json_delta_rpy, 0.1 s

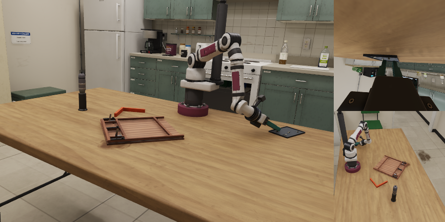R 42 451 24, -70 54 -47, -60 -80 0, 16. Camera 1334 661 406, -82 -51 -26, -54 84 5

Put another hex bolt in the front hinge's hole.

{"arm": {"position": {"x": 0.4, "y": 0.9, "z": -1.0}}}
